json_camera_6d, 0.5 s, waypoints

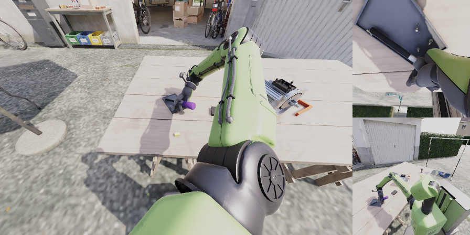R -24 -52 609, -72 53 -45, 17 77 62, 0, tips 10 57 120, 19 43 118, 5 46 75, -9 35 63. Base. Head -48 50. Camera 488, 0 -64 -77
{"arm": {"position": [-0.024, -0.052, 0.609], "rotation": [-0.672, -0.369, 0.643, 0.172, 0.766, 0.619], "gripper": 0.000, "thumb": [0.010, 0.057, 0.120], "index": [0.019, 0.043, 0.118], "middle": [0.005, 0.046, 0.075], "ring": [-0.009, 0.035, 0.063]}, "base": [0.000, 0.000, 0.000], "head": [-0.838, 0.871]}

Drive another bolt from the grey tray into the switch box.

{"arm": {"position": [-0.021, -0.049, 0.598], "rotation": [-0.669, -0.364, 0.648, 0.135, 0.798, 0.587], "gripper": 0.000, "thumb": [0.022, 0.083, 0.105], "index": [0.021, 0.034, 0.113], "middle": [0.006, 0.045, 0.072], "ring": [-0.009, 0.037, 0.061]}, "base": [0.000, 0.000, 0.000], "head": [-0.836, 0.872]}
